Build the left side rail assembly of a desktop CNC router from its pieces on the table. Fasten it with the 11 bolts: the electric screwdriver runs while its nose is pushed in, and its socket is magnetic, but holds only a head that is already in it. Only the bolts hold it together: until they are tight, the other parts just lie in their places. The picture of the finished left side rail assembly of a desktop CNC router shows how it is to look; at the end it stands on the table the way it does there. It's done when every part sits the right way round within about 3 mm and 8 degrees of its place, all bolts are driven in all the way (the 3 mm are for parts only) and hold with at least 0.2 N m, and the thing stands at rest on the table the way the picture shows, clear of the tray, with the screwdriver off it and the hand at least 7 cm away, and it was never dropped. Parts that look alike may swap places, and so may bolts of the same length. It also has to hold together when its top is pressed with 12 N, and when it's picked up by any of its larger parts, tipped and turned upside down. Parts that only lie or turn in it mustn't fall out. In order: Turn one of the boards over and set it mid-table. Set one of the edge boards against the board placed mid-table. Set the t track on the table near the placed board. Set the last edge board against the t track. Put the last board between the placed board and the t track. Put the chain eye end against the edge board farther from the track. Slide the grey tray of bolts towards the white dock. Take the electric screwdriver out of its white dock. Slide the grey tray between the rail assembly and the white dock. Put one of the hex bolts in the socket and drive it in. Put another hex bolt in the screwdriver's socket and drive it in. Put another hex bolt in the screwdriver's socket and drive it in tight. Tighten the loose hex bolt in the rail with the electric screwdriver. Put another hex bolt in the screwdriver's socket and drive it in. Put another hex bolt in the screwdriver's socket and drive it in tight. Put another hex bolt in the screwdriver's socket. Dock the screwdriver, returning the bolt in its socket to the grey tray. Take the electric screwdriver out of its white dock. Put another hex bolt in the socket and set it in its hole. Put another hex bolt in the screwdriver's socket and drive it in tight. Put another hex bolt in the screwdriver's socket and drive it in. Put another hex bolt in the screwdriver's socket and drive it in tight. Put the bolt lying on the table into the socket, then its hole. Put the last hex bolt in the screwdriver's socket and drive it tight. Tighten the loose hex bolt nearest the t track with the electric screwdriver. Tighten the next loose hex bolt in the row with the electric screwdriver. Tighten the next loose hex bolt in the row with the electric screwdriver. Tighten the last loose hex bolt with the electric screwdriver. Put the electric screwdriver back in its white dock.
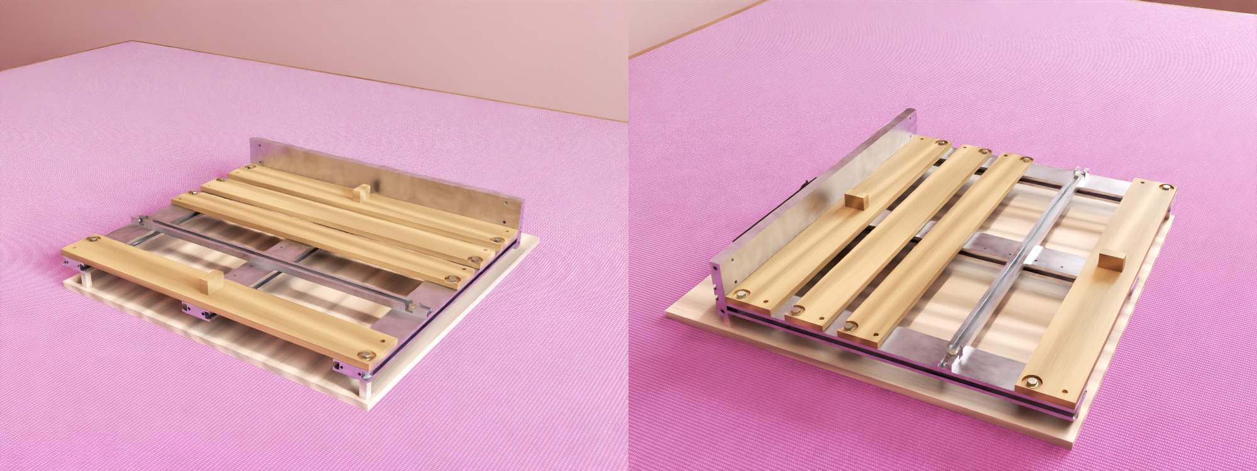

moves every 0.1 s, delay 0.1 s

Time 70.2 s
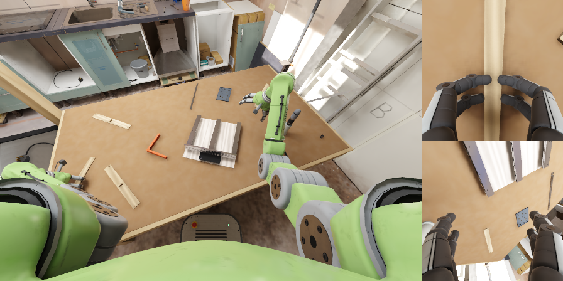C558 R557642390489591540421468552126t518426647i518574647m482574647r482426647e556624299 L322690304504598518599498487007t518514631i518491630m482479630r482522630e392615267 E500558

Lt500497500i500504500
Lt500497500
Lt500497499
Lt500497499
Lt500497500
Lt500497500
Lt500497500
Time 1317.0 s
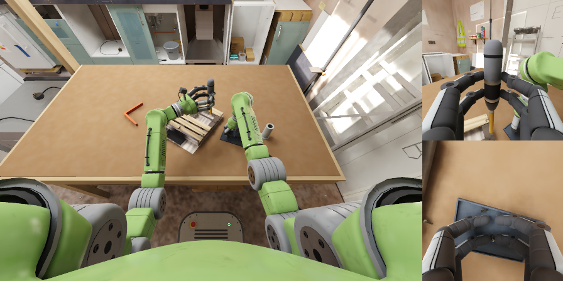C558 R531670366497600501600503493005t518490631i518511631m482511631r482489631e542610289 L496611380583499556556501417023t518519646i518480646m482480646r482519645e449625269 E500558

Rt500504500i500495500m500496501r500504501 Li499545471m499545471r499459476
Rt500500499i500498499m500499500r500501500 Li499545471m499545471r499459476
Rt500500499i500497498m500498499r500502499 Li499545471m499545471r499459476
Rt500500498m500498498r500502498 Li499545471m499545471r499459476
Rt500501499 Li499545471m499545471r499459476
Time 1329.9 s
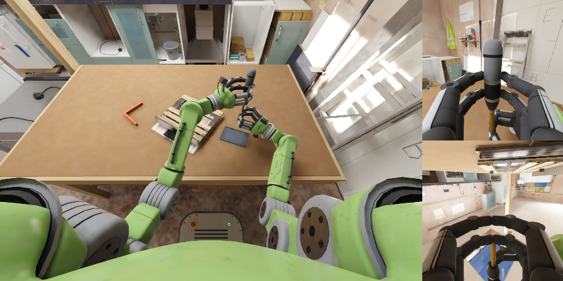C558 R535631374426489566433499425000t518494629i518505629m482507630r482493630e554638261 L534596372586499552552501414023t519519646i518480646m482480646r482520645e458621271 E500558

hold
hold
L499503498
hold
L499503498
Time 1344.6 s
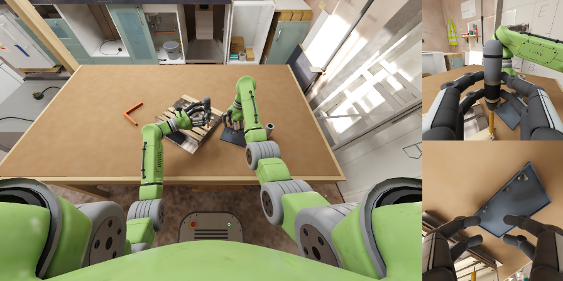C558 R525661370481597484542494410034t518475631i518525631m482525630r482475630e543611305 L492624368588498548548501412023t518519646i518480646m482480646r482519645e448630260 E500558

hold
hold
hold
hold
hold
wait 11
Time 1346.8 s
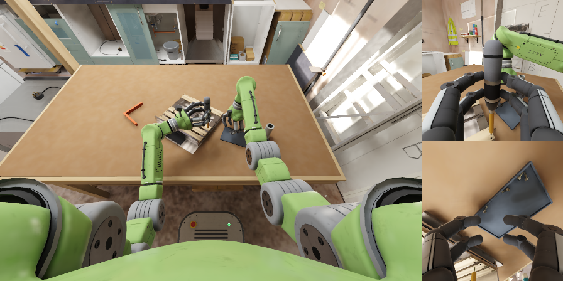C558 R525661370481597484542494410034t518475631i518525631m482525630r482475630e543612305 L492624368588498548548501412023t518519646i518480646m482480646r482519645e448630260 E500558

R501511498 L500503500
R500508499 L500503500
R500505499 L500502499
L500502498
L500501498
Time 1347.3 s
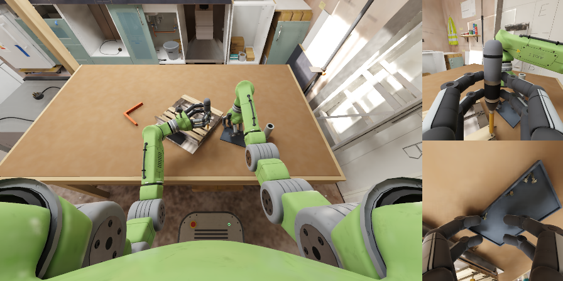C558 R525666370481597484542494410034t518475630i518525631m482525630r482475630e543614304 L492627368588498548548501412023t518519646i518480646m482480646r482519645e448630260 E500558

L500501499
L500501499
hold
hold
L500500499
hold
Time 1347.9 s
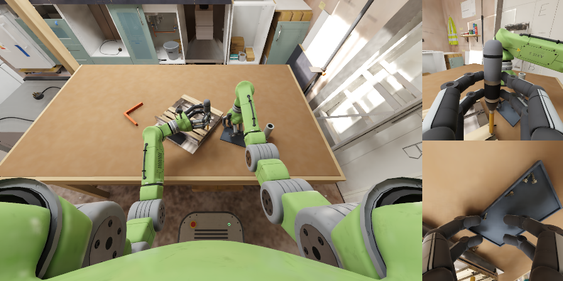C558 R525667370481597485542494410034t518475630i518525631m482525630r482475630e543614304 L492628368588498548548501412023t518519646i518480646m482480646r482519645e448631260 E500558

hold
hold
Rt500501501
hold
hold
Lr499458474
hold
hold
Lt500470484
hold
hold
hold
hold
hold
hold
Rt500500501
hold
hold
hold
Rt500499500
hold
hold
hold
Rt500500501
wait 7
Rt500500501
hold
hold
hold
L500498499
L500496499
L500494499
L501494498
L501498498
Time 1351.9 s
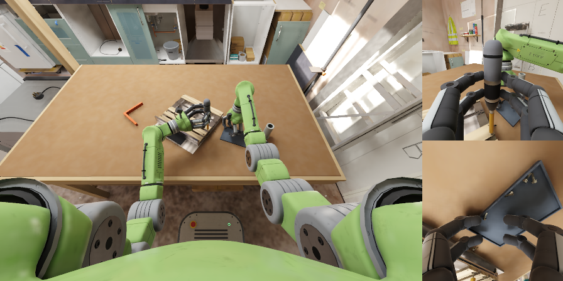C558 R525666370481597485542494410034t518475630i518525631m482525630r482475630e543614304 L492627368588499548548501412023t518519646i518480646m482480646r482519645e448630260 E500558

L501500499
L501501499r499458474
L501502499r499458474
L500502499r499458474
L500501499r499458474
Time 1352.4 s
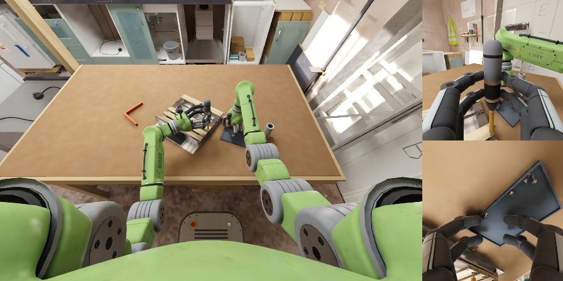C558 R525666370481597485542494410034t518475630i518525631m482525630r482475630e543614304 L492628368588498548548501412023t518519646i518480646m482480646r482519645e448631260 E500558

L500500499r499458474
Lr499458474
Lr499458474
Lr499458474
Lr499458474
Lr499458474
Rt500499502 Lm499543475r499458474
Lm499543475r499458474
Lr499458474
Rt500499501 Li499545471m499543474r499458474
Li499545471m499543474r499458474
Li499545471m499543474r499458474
Li499545471r499458474
Li499545471r499458474
Li499545471r499458474
Li499545471r499458474
Li499545471r499458474
Li499545471r499458474
Li499545471r499458474
Li499545471r499458474
Li499545471r499458474
Rt500498501 Li499545471r499458474
Li499545471r499458474
Li499545471r499458474
Li499545471r499458474
Li499545471r499458474
Rt500499501 Li499545471r499458474
Li499545471r499458474
Li499545471r499458474
Li499545471r499458474
Li499545471r499458474
Li499545471r499458474
Li499545471r499458474
Li499545471r499458474
Li499545471r499458474
Li499545471r499458474
Li499545471r499458474
Li499545471r499458474
Li499545471r499458474
Li499545471r499458474
L500499499i499545471r499458474
L500500499i499545471r499458474
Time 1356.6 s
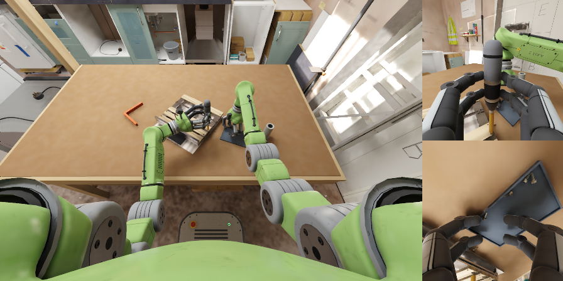C558 R525666370481597485542494410034t518475631i518525631m482525630r482475630e543614304 L492628368588498548548501412023t518519646i518480646m482480646r482519645e448631260 E500558

L499502499i499545472m499543475r499458474
L499504499i499545472m499543475r499458474
L500505499i499545471m499543474r499458474
L501506499i499545471m499543474r499458474
Li499545471m499543475r499458474
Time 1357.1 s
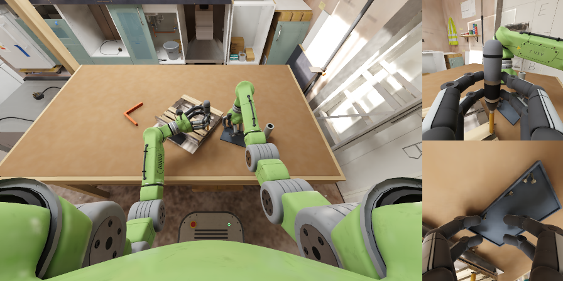C558 R525666370481597485542494410034t518475631i518525631m482525630r482475630e543614304 L492630368588498548548502412023t518519646i518480646m482480646r482519645e448631260 E500558

Li499545471m499543475r499458474
Li499545471m499543475r499458474
Li499545471m499543475r499458474
Rt500500501 Li499545471m499543475r499458474
Li499545471m499543475r499458474
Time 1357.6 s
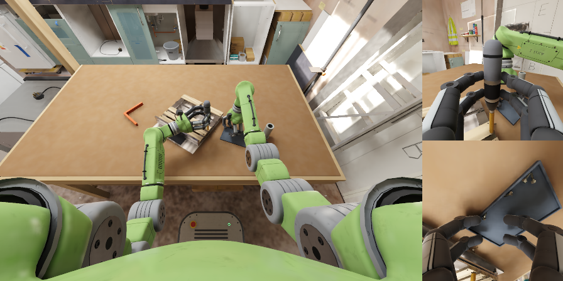C558 R525666370481597485542494410034t518475631i518525631m482525630r482475630e543614305 L492630368588498548548501412023t518519646i518480646m482480646r482519645e448631261 E500558

Li499545471m499543475r499458474
Li499545471m499543475r499458474
Li499545471m499543475r499458474
Li499545471m499543475r499458474
Li499545471m499543475r499458474
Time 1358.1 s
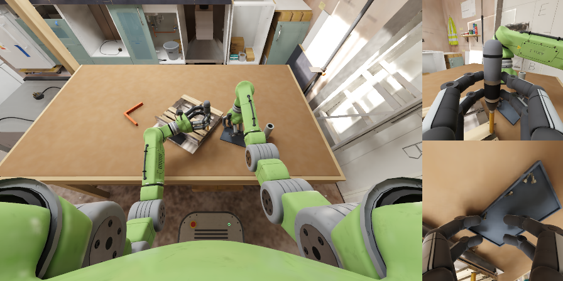C558 R525666370481597485542494410034t518475631i518525631m482525630r482475630e543614305 L492630368588498548548501412023t518519646i518480646m482480646r482519645e448631260 E500558

R500500498 Li499545471m499543475r499458474
R501500496 Li499545471m499543475r499458474
R502501495 Li499545471m499543475r499458474
R502501494 Li499545471m499543475r499458474
R503501494 Li499545471m499543475r499458474
R503501494 Li499545471m499543475r499458474
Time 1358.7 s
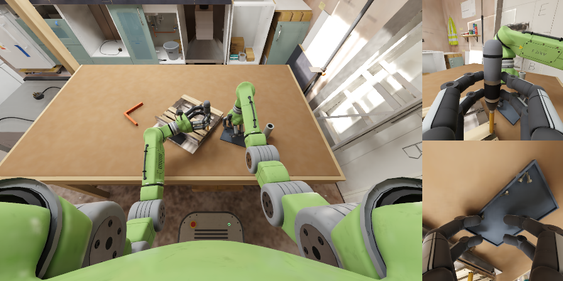C557 R526666369481597485542494410034t518475631i518525631m482525630r482475630e543615303 L492630368588498548548501412023t518519646i518480646m482480646r482519645e448631261 E500558

R502500494 Li499545471m499543475r499458474
R502499495 Li499545471m499543475r499458474
R502494497 Li499545471m499543475r499458474
R501487499t500501499 Li499545471m499543475r499458474
R499485501 Li499545471m499543475r499458474
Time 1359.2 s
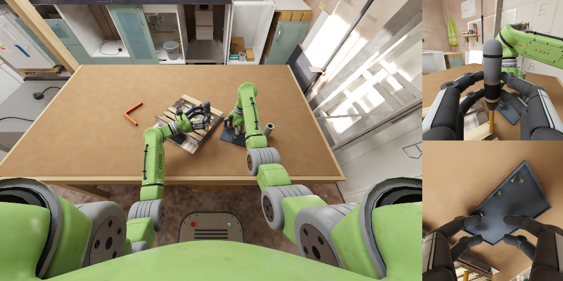C558 R527665367481597485542494410034t518474632i518525631m482525630r482475630e544616301 L492630368588498548548501412023t518519646i518480646m482480646r482519645e448631260 E500558

R499486501 Li499545471m499543475r499458474
R499490501 Li499545471m499543475r499458474
Li499545471m499543475r499458474
R500499499 Li499545471m499543475r499458474
Li499545471m499543475r499458474
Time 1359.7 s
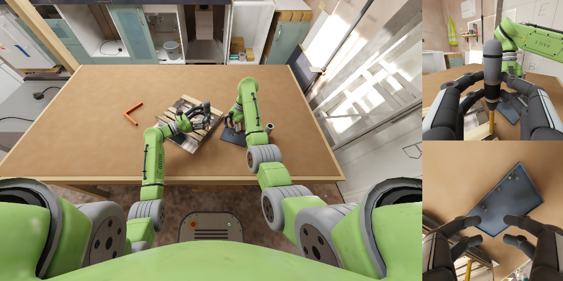C558 R526660367481597484542494410034t518475631i518525631m482525630r482475630e544612302 L492630368588498548548501412023t518519646i518480646m482480646r482519645e448631260 E500558

Li499545471m499543475r499458474
Li499545471m499543475r499458474
Li499545471m499543475r499458474
Li499545471m499543475r499458474
Li499545471m499543475r499458474
Li499545471m499543475r499458474
Li499545471m499543475r499458474
Li499545471m499543475r499458474
Li499545471m499543475r499458474
Li499545471m499543475r499458474
Li499545471m499543475r499458474
Li499545471m499543475r499458474
Li499545471m499543475r499458474
Li499545471m499543475r499458474
Li499545471m499543475r499458474
Li499545471m499543475r499458474
Li499545471m499543475r499458474
Li499545471m499543475r499458474
Li499545471m499543475r499458474
Li499545471m499543475r499458474
Li499545471m499543475r499458474
Li499545471m499543475r499458474
Li499545471m499543475r499458474
Li499545471m499543475r499458474
Li499545471m499543475r499458474
Li499545471m499543475r499458474
Li499545471m499543475r499458474
Li499545471m499543475r499458474
Li499545471m499543475r499458474
Li499545471m499543475r499458474
Li499545471m499543475r499458474
Li499545471m499543475r499458474
Li499545471m499543475r499458474
Li499545471m499543475r499458474
Li499545471m499543475r499458474
Li499545471m499543475r499458474
Li499545471m499543475r499458474
Li499545471m499543475r499458474
Li499545471m499543475r499458474
Li499545471m499543475r499458474
Li499545471m499543475r499458474
Li499545471m499543475r499458474
Li499545471m499543475r499458474
Li499545471m499543475r499458474
Li499545471m499543475r499458474
Li499545471m499543475r499458474
Li499545471m499543475r499458474
Li499545471m499543475r499458474
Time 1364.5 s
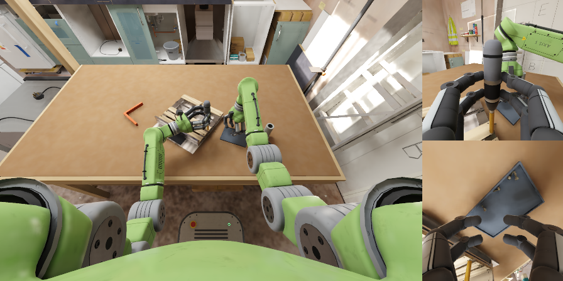C558 R526660367481597484542494410034t518475631i518525631m482525630r482475630e544612302 L492630368588498548548501412023t518519646i518480646m482480646r482519645e448631260 E500558

Li499545471m499543475r499458474
Li499545471m499543475r499458474
Li499545471m499543475r499458474
Li499545471m499543475r499458474
Li499545471m499543475r499458474
Li499545471m499543475r499458474
Li499545471m499543475r499458474
Li499545471m499543475r499458474
Li499545471m499543475r499458474
Li499545471m499543475r499458474
Li499545471m499543475r499458474
Li499545471m499543475r499458474
Li499545471m499543475r499458474
Li499545471m499543475r499458474
Li499545471m499543475r499458474
Li499545471m499543475r499458474
Li499545471m499543475r499458474
Li499545471m499543475r499458474
Li499545471m499543475r499458474
Li499545471m499543475r499458474
Li499545471m499543475r499458474
Li499545471m499543475r499458474
Li499545471m499543475r499458474
Li499545471m499543475r499458474
Li499545471m499543475r499458474
Li499545471m499543475r499458474
Li499545471m499543475r499458474
Li499545471m499543475r499458474
Li499545471m499543475r499458474
Li499545471m499543475r499458474
Li499545471m499543475r499458474
Li499545471m499543475r499458474
Li499545471m499543475r499458474
Li499545471m499543475r499458474
Li499545471m499543475r499458474
Li499545471m499543475r499458474
Li499545471m499543475r499458474
Li499545471m499543475r499458474
Li499545471m499543475r499458474
Li499545471m499543475r499458474
Li499545471m499543475r499458474
Li499545471m499543475r499458474
Li499545471m499543475r499458474
Li499545471m499543475r499458474
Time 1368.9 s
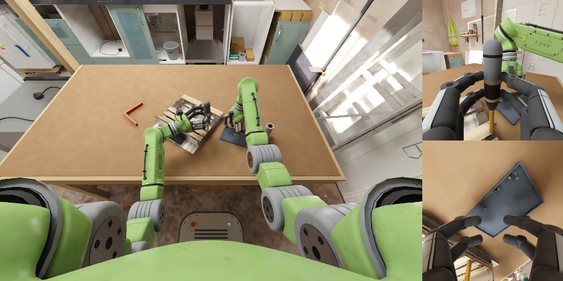C558 R526660367481597484542494410034t518475631i518525631m482525630r482475630e544612302 L492630368588498548548501412023t518519646i518480646m482480646r482519645e448631260 E500558

Li499545471m499543475r499458474
Li499545471m499543475r499458474
Li499545471m499543475r499458474
Li499545471m499543475r499458474
Li499545471m499543475r499458474
Li499545471m499543475r499458474
Li499545471m499543475r499458474
Li499545471m499543475r499458474
Li499545471m499543475r499458474
Li499545471m499543475r499458474
Li499545471m499543475r499458474
Li499545471m499543475r499458474
Li499545471m499543475r499458474
Li499545471m499543475r499458474
Li499545471m499543475r499458474
Li499545471m499543475r499458474
Li499545471m499543475r499458474
Li499545471m499543475r499458474
Li499545471m499543475r499458474
Li499545471m499543475r499458474
Li499545471m499543475r499458474
Li499545471m499543475r499458474
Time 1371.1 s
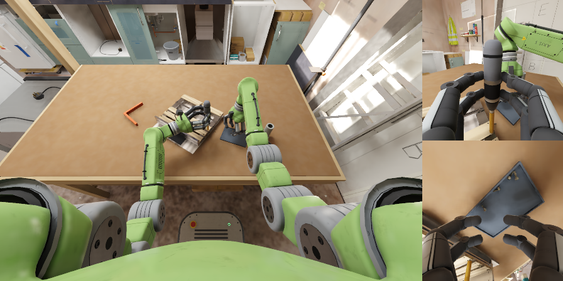C558 R526660367481597484542494410034t518475631i518525631m482525630r482475630e544612302 L492630368588498548548501412023t518519646i518480646m482480646r482519645e448631260 E500558

Li499545471m499543475r499458474
Li499545471m499543475r499458474
Li499545471m499543475r499458474
Li499545471m499543475r499458474
Li499545471m499543475r499458474
Li499545471m499543475r499458474
Li499545471m499543475r499458474
Li499545471m499543475r499458474
Li499545471m499543475r499458474
Li499545471m499543475r499458474
L500501499i499545471m499543475r499458474
L500497499i499545471m499543475r499458474
L500492499i499545471m499543475r499458474
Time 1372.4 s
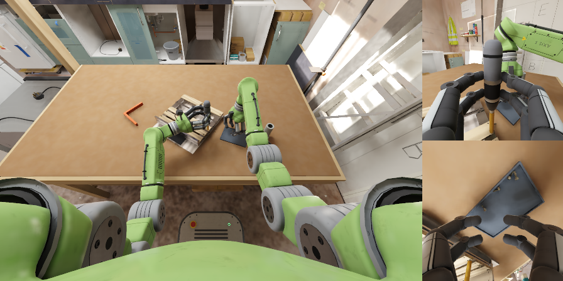C558 R526660367481597484542494410034t518475631i518525631m482525630r482475630e544612302 L492630368588498548548501412023t518519646i518480646m482480646r482519645e448631260 E500558

L501484499i499545471m499543475r499458474
L500480498i499545471m499543475r499458474
L500486498i499545471m499543475
L500492499i499545471m499543475
L500496499i499545471m499543475r499458474
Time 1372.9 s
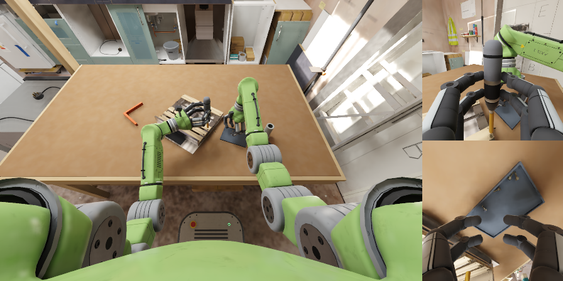C558 R526660367481597484542494410034t518475631i518525631m482525630r482475630e544612302 L492624367588499548548501412023t518519646i518480646m482480646r482519645e448630260 E500558

Li499545471m499543475r499458474
Li499545471m499543475r499458474
Li499545471m499543475r499458474
Li499545471m499543475r499458474
Li499545471m499543475r499458474
Li499545471m499543475r499458474
Li499545471m499543475r499458474
Li499545471m499543475r499458474
Li499545471m499543475r499458474
R500499499500504500500e500494500 Li499545471m499543475r499458474
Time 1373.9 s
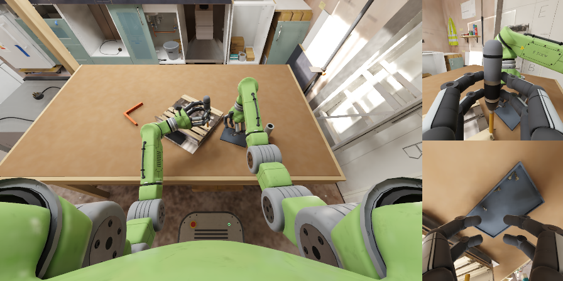C558 R526660367481597484542494410034t518475631i518525631m482525630r482475630e544612302 L492623367588498548548501412023t518519646i518480646m482480646r482519645e448630260 E500558

R501499499499510498500t500501500i500498500m500499500r500501500 Li499545471m499543475r499458474e500498502
R501499500497519496500i500497499m500498499r500502499 Li499545471m499543475r499458474
R500501500496529494500t500503499i500495498m500496499r500504499 Li499545471m499543475r499458474
R500499501496536493500m500496499r500504499 Li499545471m499543475r499458474
R500500499495540493500i500497499 Li499545471m499543475r499458474
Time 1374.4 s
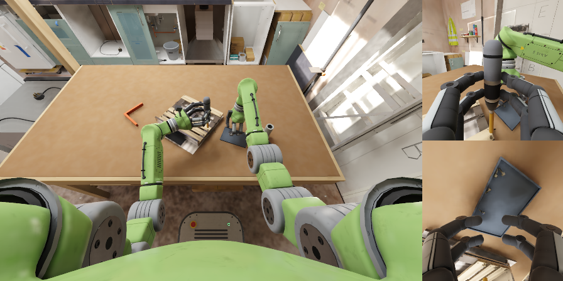C558 R527662368482597486508487401028t518477630i518521629m482523630r482477630e544611302 L492624367588498548548501412023t518519646i518480646m482480646r482519645e448630260 E500558

R501500500495542493500t500499501i500502502m500501501r500499501 Li499545471m499543475r499458474
R501500501495542492500i500503502 Li499545471m499543475r499458474
R500500501495542492500 Li499545471m499543475r499458474
R499500500496542493500 Li499545471m499543475r499458474
R500500500496542493500 Li499545471m499543475r499458474
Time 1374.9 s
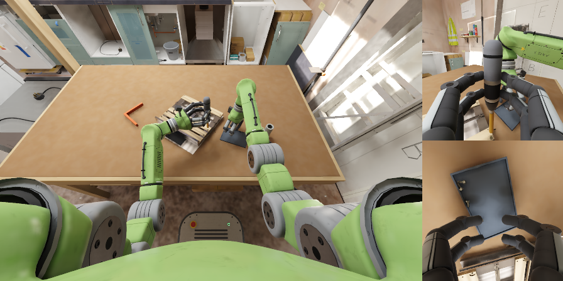C558 R528662369486598489434483427030t518477631i518523631m482523630r482477630e543608301 L492624367588498548548501412023t518519646i518480646m482480646r482519645e448630260 E500558

R501500501496542493500 Li499545471m499543475r499458474
R502501501496542493500 Li499545471m499543475r499458474
R502501501497542494500 Li499545471m499543475r499458474
R501500502497542494500 Li499545471m499543475r499458474
R501500502497542494500 Li499545471m499543475r499458474
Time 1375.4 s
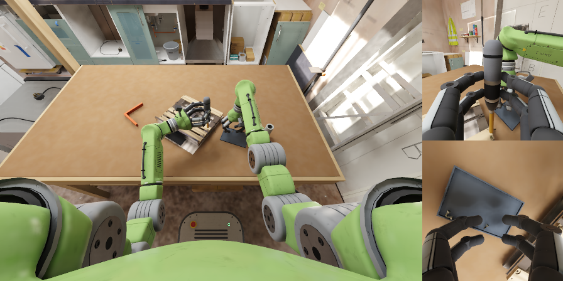C558 R529663370491599491400491498030t518477631i518523631m482523630r482477630e543605299 L492624367588498548548501412023t518519646i518480646m482480646r482519645e448630260 E500558

R501500501498543494500 Li499545471m499543475r499458474
R502500501498543495500 Li499545471m499543475r499458474
R502500501498542495500 Li499545471m499543475r499458474
R502500501498542495500 Li499545471m499543475r499458474
R502500501498542495500 Li499545471m499543475r499458474
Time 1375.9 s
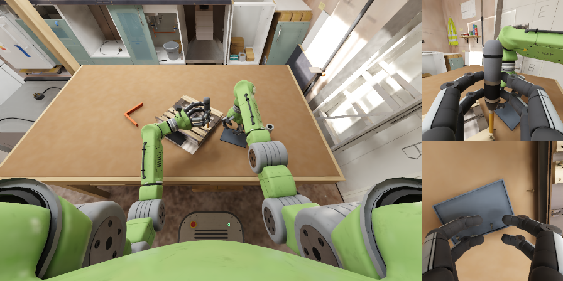C558 R530664371495600492429502570030t518477631i518523631m482523630r482477630e543602299 L492624368588498548548501412023t518519646i518480646m482480646r482519645e448630260 E500558

R501500501499542496500 Li499545471m499543475r499458474
R501499501500543496500 Li499545471m499543475r499458474
R502499501499543496500e499502500 Li499545471m499543475r499458474
R502499502499542497500 Li499545471m499543475r499458474e500500502
R502499503500542497500e499499501 Li499545471m499543475r499458474
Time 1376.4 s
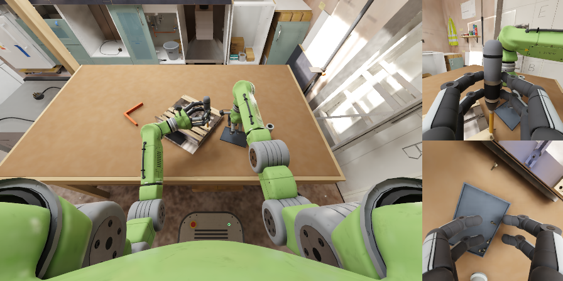C558 R531663372496600493502507600030t518477631i518523631m482523630r482477630e542598298 L492623368588499548548501412023t518519646i518480646m482480646r482519645e448630261 E500558

R502499503501542497500e499503500 Li499545471m499543475r499458474
R502502501500542497500 Li499545471m499543475r499458474e500499501
R502499502501543498500e499499500 Li499545471m499543475r499458474
R502498502502543498500 Li499545471m499543475r499458474
R502500501501542498500e499505500 Li499545471m499543475r499458474
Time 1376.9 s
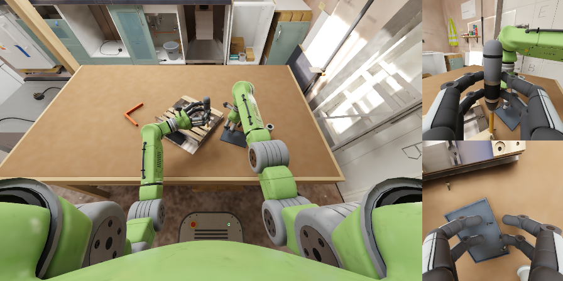C558 R532664373497600496573505568030t518477631i518523631m482523630r482477630e542598298 L492624368588498548548501412023t518519646i518480646m482480646r482519645e448630260 E500558

R502498503502541498500 Li499545471m499543475r499458474e500498502
R502499501501528499500e499500501 Li499545471m499543475r499458474
R500498500501511500500 Li499545471m499543475r499458474
R500501498500502500500 Lt501470484i499545471m499543475r499458474
Li499545471m499543475r499458474
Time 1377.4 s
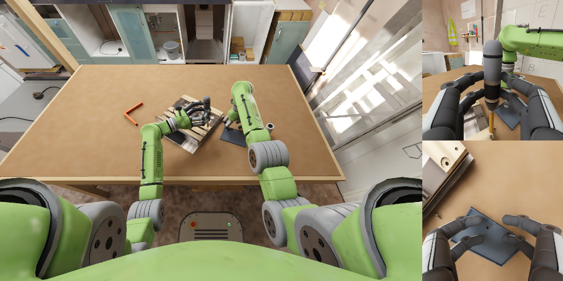C558 R532663374497600500597503525030t518477631i518523631m482523630r482477630e542599297 L492623367588499548548501412023t518519646i518480646m482480646r482519645e448630260 E500558

Li499545471m499543475r499458474
Li499545471m499543475r499458474
R501499499500502500500 Lt500470484i499545471m499543475r499458474
R501499500501516500500 Li499545471m499543475r499458474
R502499502502532500500e500503500 Li499545471m499543475r499458474
R502500502502538499500 Li499545471m499543475r499458474e500496501
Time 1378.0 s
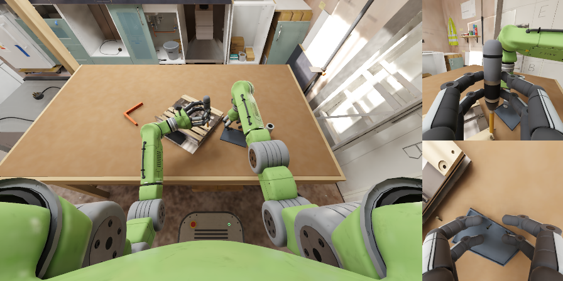C558 R532663375497600500599503516030t518477631i518523631m482523630r482477630e542598297 L492623368588498548548501412023t519519646i518480646m482480646r482519645e448630260 E500558

R502500502502535499500e499501501 Li499545471m499543475r499458474
R502499502503526500500 Li499545471m499543475r499458474e500496501
R502501500501517500500 Li499545471m499543475r499458474
R501497501501509500500 Li499545471m499543475r499458474
Li499545471m499543475r499458474
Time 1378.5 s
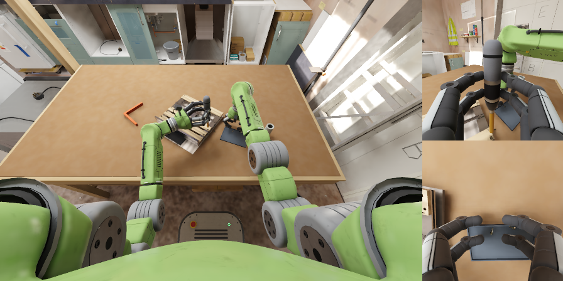C558 R533664377499600504592502462030t518477631i518523631m482523630r482477630e541599297 L492623368588498548548501412023t519519646i518480646m482480646r482519645e448630260 E500558

Li499545471m499543475r499458474
Li499545471m499543475r499458474
Li499545471m499543475r499458474
Li499545471m499543475r499458474
Lm499543475r499458474
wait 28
Rt500503500i500498500m500499500r500501500
Rt500506500i500492500m500493500r500507500
R500500498m500490500r500510500
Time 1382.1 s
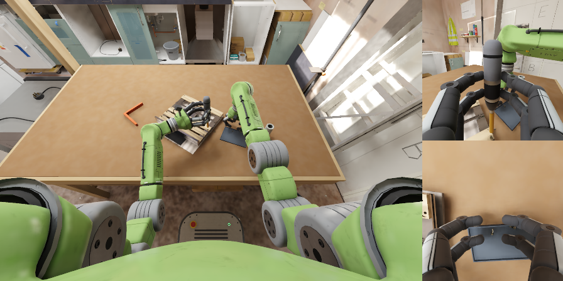C558 R533664377499600505591502459028t518478631i518522631m482522630r482478630e541599297 L492623368588498548548501412023t519519646i518480646m482480646r482519645e448630260 E500558

Rt500504500i500495500m500495500r500505500
Rt500502500i500495500m500495500r500505500
Rt500502500 Lt499470484
Rt500503500
R500500499t500499500m500499500r500501500
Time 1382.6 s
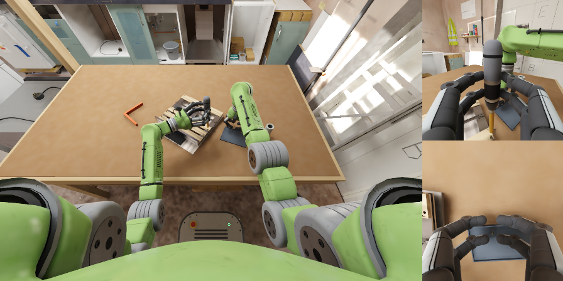C558 R532664377499600505591502459013t518484631i518513631m482513631r482487631e541599297 L492623368588498548548501412023t518519646i518480646m482480646r482519645e448630260 E500558

R500502499t500502498i500496498m500496498r500504498
R500503499t500502498i500495497m500495498r500505498
R500502499i500496498
R500502499t500502501i500502501m500502501r500498501
R500503499
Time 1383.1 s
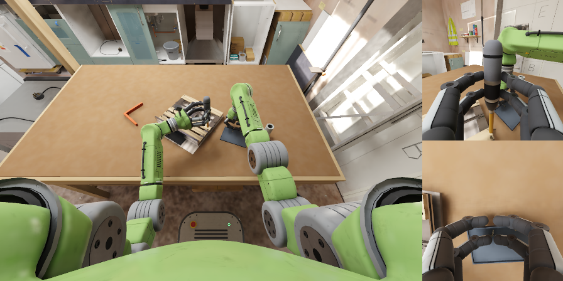C558 R532665377499600505591502459006t518487629i518509629m482509629r482491629e541599297 L492623368588498548548501412023t518519646i518480646m482480646r482519645e448630260 E500558

R500503499
R500503499i500502501
R501505499 Lt501470484
R501507498
R500507499
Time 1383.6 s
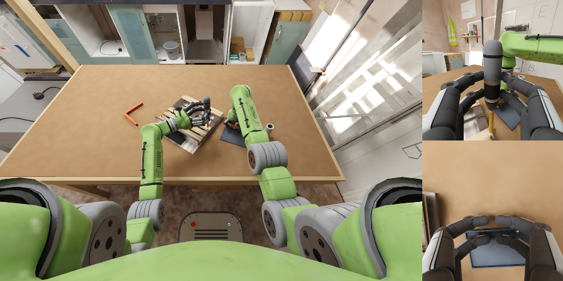C558 R533668377499600505591502459008t518488630i518512631m482512630r482488630e541600297 L492623368588498548548501412023t518519646i518480646m482480646r482519645e448630260 E500558

R499505500
R499502500
hold
Rr500499501
Rm500501501
hold
hold
Rr500498502
Rm500501502
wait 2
Rt500502500i500498500m500499501r500500501
Rt500505500i500495500m500495500r500505500
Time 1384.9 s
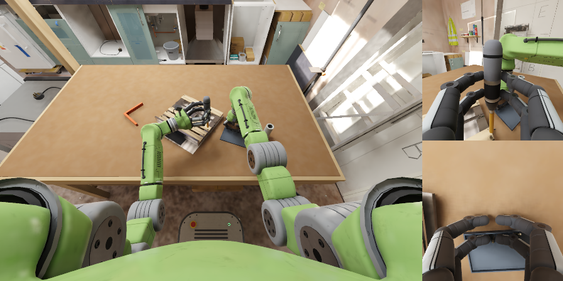C558 R532670377499600505591503460009t518488630i518512631m482512631r482488630e541601298 L492623368588498548548501412023t519519646i518480646m482480646r482519645e448630261 E500558

hold
Rt500504500i500495500m500495500r500505500
Rt500504500i500495500m500495500r500505500
Rt500500499i500498499m500499500r500501500
R501502498t500500499i500497498m500498499r500502499
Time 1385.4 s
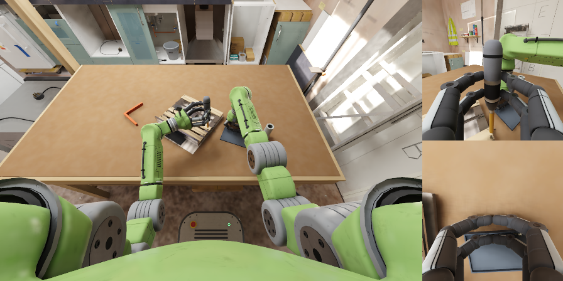C558 R532670377499600505591503460000t518494631i518507631m482507631r482493631e541601298 L492623368588498548548501412023t519519646i518480646m482480646r482519645e448630260 E500558

R501502498m500498498r500502498
Rt500501499
hold
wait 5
Re500487502 Lt499470484
Le500500502
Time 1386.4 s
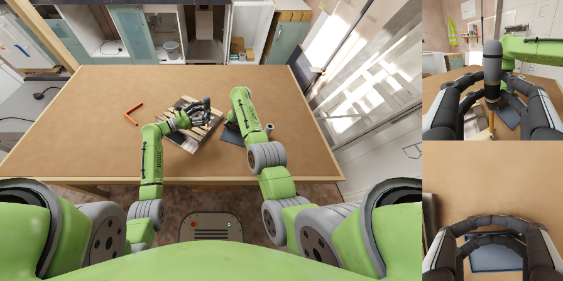C558 R532670377499600505591503459000t518493630i518506630m482507630r482493630e541601298 L492623368588498548548501412023t519519646i518480646m482480646r482519645e448630260 E500558

hold
R500499498
R500497498
R499497498e500503500
R500497499
